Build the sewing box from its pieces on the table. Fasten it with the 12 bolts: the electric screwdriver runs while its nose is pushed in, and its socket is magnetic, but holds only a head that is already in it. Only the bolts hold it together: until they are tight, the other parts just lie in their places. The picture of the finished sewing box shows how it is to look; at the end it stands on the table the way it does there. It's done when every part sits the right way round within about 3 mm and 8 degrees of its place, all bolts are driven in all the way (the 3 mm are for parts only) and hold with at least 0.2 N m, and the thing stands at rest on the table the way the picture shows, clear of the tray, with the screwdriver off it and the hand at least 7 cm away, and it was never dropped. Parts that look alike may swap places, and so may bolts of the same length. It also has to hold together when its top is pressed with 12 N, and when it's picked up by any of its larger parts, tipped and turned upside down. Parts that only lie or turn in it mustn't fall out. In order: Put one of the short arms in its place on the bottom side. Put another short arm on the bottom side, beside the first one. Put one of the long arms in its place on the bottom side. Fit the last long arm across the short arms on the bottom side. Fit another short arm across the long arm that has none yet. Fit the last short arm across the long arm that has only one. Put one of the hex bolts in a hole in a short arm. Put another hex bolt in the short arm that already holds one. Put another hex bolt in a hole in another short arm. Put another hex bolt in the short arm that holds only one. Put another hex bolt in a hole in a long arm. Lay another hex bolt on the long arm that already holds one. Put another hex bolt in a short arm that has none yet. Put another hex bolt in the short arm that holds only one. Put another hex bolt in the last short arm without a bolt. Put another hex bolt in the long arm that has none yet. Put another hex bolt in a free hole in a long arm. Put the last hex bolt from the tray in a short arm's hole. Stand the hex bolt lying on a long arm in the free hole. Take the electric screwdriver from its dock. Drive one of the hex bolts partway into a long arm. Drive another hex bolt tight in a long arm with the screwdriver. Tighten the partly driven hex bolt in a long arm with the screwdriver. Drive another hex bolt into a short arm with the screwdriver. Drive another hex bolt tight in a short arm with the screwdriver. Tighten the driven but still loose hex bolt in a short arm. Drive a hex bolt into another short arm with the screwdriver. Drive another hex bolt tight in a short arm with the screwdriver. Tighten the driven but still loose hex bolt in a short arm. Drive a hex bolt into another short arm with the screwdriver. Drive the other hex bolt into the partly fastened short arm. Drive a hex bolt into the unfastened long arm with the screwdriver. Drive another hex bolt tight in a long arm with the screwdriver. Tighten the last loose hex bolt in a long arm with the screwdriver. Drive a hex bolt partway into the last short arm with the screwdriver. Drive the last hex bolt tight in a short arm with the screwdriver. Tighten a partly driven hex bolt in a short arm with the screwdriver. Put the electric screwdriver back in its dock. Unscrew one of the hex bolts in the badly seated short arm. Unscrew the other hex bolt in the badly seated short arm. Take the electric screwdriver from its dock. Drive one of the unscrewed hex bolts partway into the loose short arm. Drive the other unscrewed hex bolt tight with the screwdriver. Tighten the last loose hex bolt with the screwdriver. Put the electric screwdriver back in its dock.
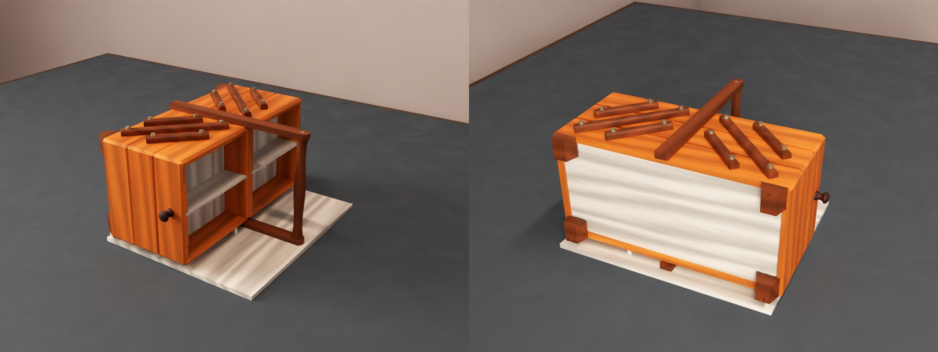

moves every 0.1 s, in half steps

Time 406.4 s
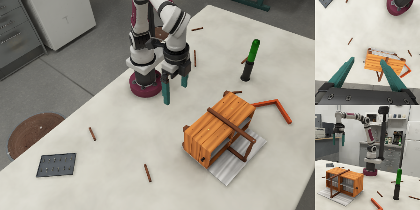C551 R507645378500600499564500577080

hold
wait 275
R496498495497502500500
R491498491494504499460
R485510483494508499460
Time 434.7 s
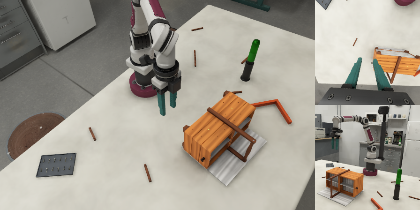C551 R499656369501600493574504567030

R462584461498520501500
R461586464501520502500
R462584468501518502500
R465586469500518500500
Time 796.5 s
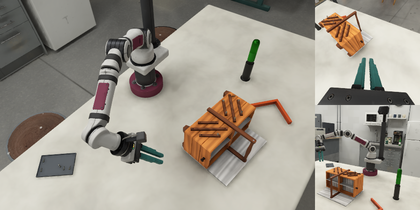C551 R491683340563577507487519403010

R397518481509534526500
R395518485509534526500
R396522486509534526500
R397528491510536525500
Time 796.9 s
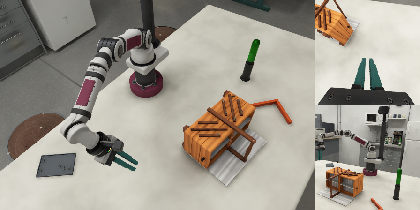C551 R469687337549587498459521411010

R395532495509536523500
R394532500509536523500
R395532505511536522500
R397534511511536522500
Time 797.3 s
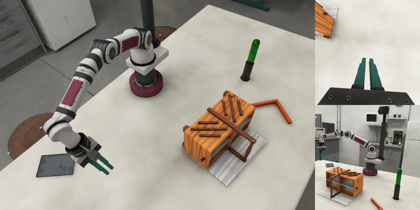C551 R446694337534594494434519427010

R399536514510534520500
R401534520510534520500
R402534524510536520500
R403536530510536520500
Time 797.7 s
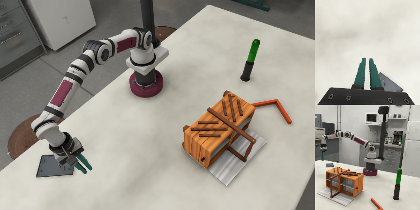C551 R425701342519598493416513448010

R405540532510534517500
R407544535510532517500
R408548537510532517500
R414552538509530516500
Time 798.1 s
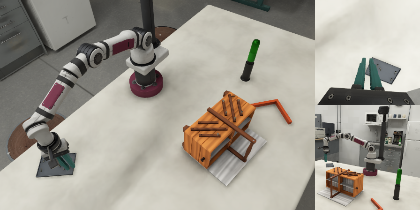C551 R405710349507600497405506470010

R423554536508528514500
R439554532505522511500
R458550523506516508500
R475538513
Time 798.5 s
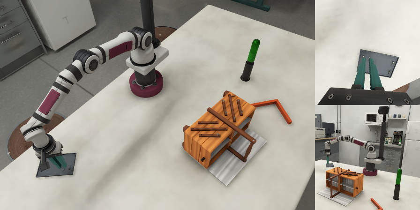C551 R394721355500600501401500485010

R486524505502504503500
R494512502
hold
hold
hold
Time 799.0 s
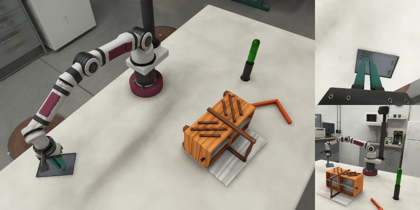C551 R392723355499600502401500486010

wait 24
R500502500
R500508500
R500516497
R500522497
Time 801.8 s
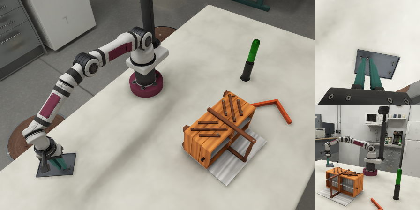C551 R393725355499600502401500485010

R500522497
R500518500
R500510500
hold
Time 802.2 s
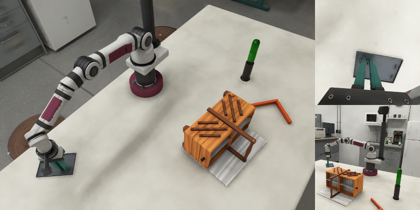C551 R393728355499600502401500485010

hold
R499500498500500500496
hold
R500502500
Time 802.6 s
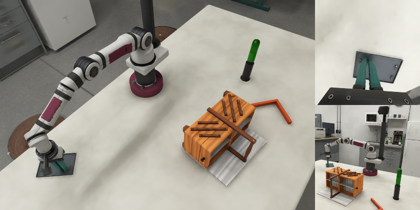C551 R392728355499600502401500485006

R500502500500500500497
hold
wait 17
R500500500
R501498502
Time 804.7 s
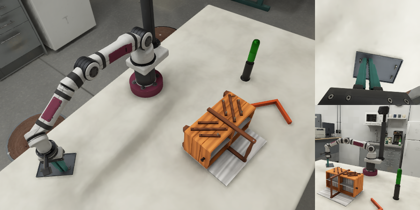C551 R392728355499600502401500485006

R500492503
R500482503498496501500
R499472506498488501500
R501468512500476500500
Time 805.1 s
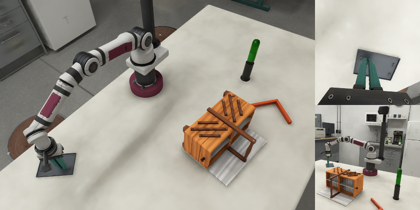C551 R392724356499600501402499479006

R503468518500466500500
R505474524501456502500
R505484528501450502500
R507498530502448499500
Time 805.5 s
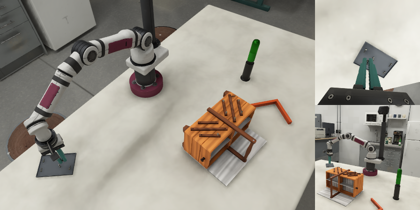C551 R394719361498600500414498448006

R510508527502450499500
R508518521503456500500
R506522515503466500500
R505520511503478498500
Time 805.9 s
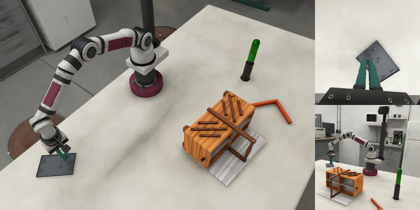C551 R395723365498600501434499425006

R504514505502488499500
R501506502
hold
hold
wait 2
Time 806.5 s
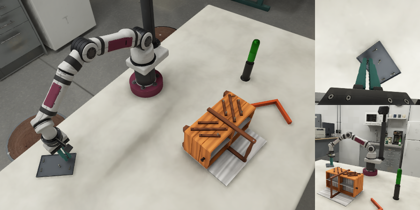C551 R396724366498600501436500423006

R500504500
R500506500
R500510500
R500514500
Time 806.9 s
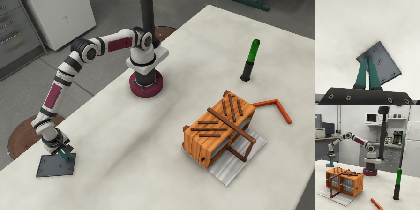C551 R396726366498600501436500423006

R500514500
R500510500
hold
R500502500500500500504
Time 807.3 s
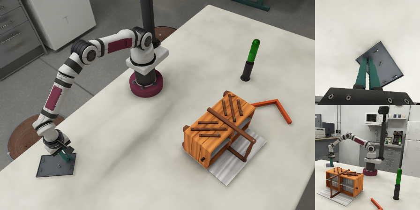C551 R396728366498600501436500423006

hold
hold
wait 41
R500498500
R500494500
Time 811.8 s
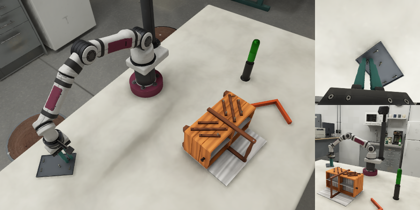C551 R396728366498600501436500423010

R500490500505498504500
R501486502514498509500
R502484503523498518500
R501484504529498526500
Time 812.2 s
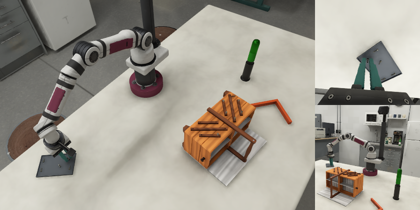C551 R396725366491599510437502423010

R498484504532498534500
R497484502533500538500
R496486501527500537500
R497490500520500535500
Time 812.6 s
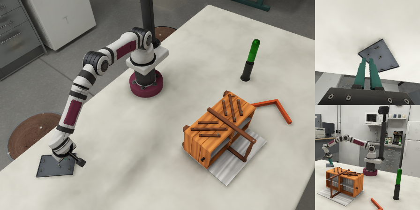C551 R395722366466589531437503423010

R499496498512500523500
R500504500507500513500
R500504503503500508500
R500502500
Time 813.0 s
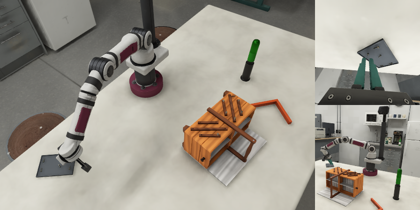C551 R395722366456582536436500423010

R500500500500500500500
hold
hold
hold
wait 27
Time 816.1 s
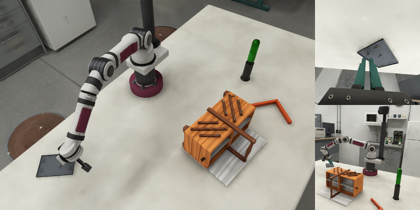C551 R395722366456582536436500423010

R500506500
R497512500
R496518501
R497522502
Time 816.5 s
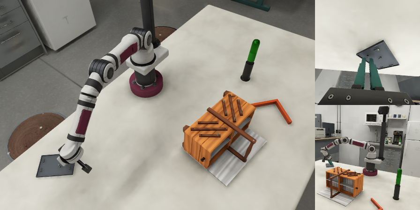C551 R395725367456582536436500423010

R498520501
R500514500
R500508500500498500500
hold
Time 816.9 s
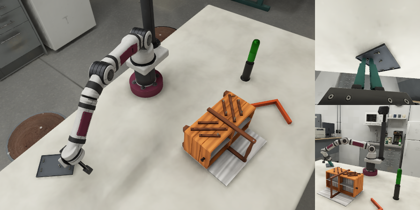C551 R395727367456582536437500423010

hold
R500500500500500500496
hold
hold
hold
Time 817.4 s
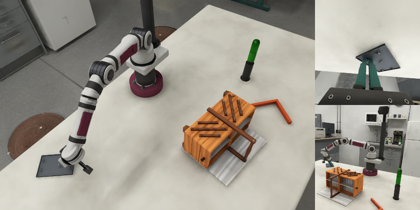C551 R395727367455582536437500422006

R500500500500500500497
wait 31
R500498500
R500494500
R503484498
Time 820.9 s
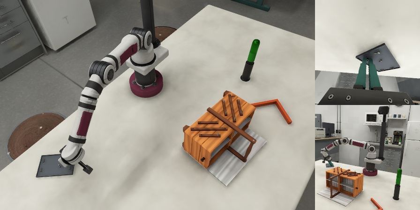C551 R395727367455582536437500422006

R509474496499498498500
R521462488498496494500
R532452477499494491500
R553446467496490488500
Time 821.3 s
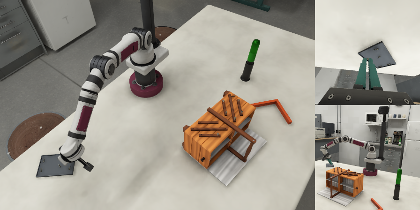C551 R399719364457584534439501421006

R568444461495486484500
R581450459498482480500
R590456460498480477500
R592458463497480475500
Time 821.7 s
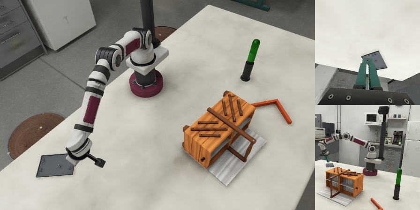C551 R416708355465590526450506413006

R591456466496480474500
R594458469497478472500
R594462474499476471500
R599464480499474471500
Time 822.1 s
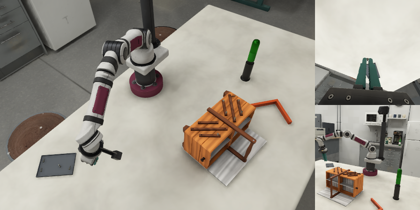C551 R435699349479596520467512406006

R603464485499474471500
R606470490498474470500
R607474492499472468500
R607472494501472467500
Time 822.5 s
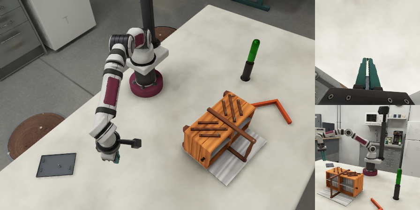C551 R458692347495599516490516402006

R606470497501470467500
R607468504501470467500
R609468510500470466500
R608472516501470464500
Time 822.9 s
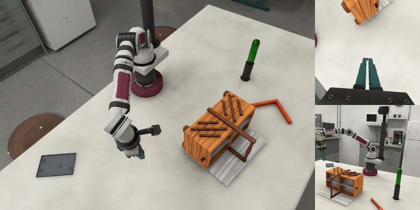C551 R481685347514597518515516402006

R604476521503470463500
R605480525503468463500
R607484532505468462500
R606486537507468463500
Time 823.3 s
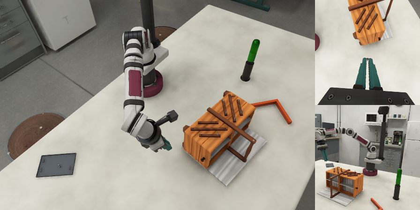C551 R503680353533591526541510409006

R602488542509470461500
R594498545510472463500
R586510544511476465500
R566520536511482470500
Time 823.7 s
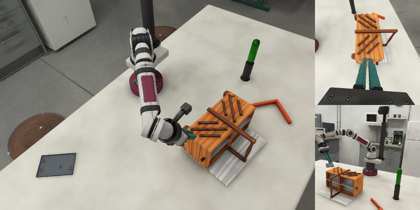C551 R523680362548578540561503421006

R544524527511486477500
R525522514508492487500
R512518506
R504510502503500498500
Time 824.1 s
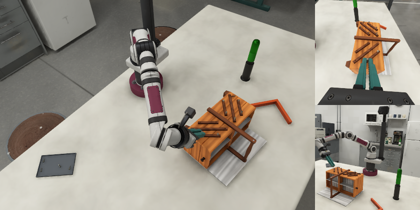C551 R530684366553570547566501425006

R500504500502500499500
R500500500
hold
hold
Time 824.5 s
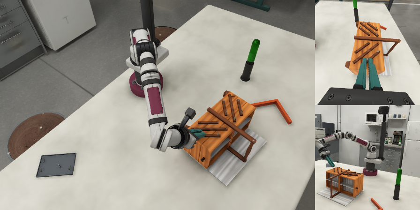C551 R530685366553570548566501425006

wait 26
R498502501
R498506504
R501508504501500502500
R501508502
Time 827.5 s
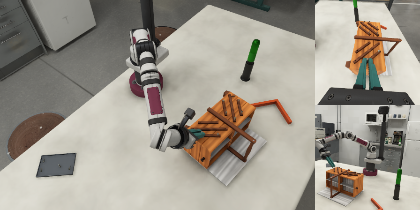C551 R530686367553570548566501425006

R500506500
hold
hold
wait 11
R500502500
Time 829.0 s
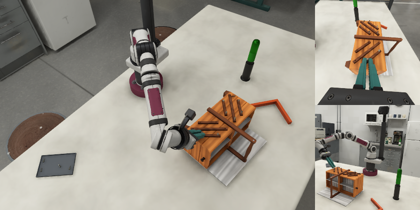C551 R530686367553570548566502425006

R498506501
R497506500502500499500
R498504497502500496500
R500502497
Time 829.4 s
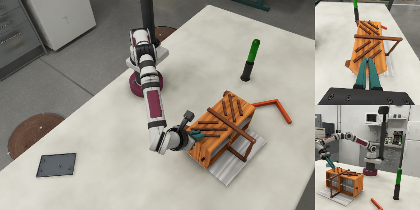C551 R529687367554568549566501425006

hold
hold
hold
hold
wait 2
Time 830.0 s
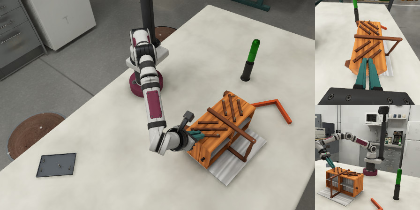C551 R529687366554568549566501425006

hold
hold
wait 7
R500502500494500499500
R501500502489500498500
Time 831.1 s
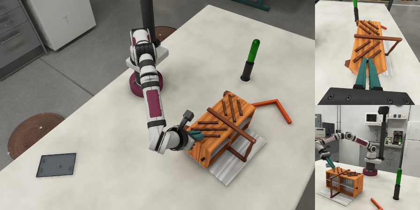C551 R529687366555569547566499425006

hold
hold
hold
hold
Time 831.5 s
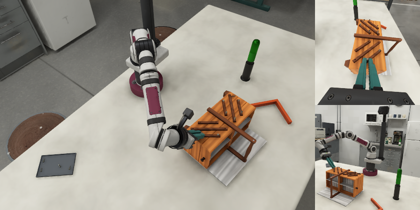C551 R529687367555570546566497425006

hold
hold
hold
hold
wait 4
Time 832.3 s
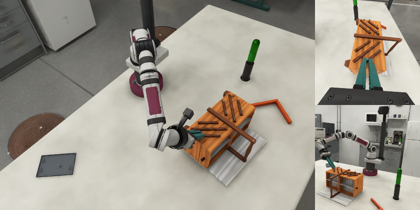C551 R529687367555570546566497425006

hold
R500502500500500500504
hold
hold
hold
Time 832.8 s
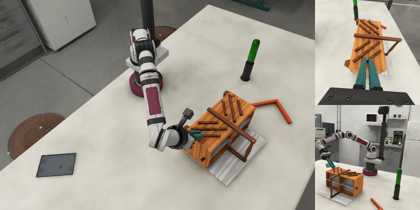C551 R529687367555570546566497425006

hold
hold
hold
hold
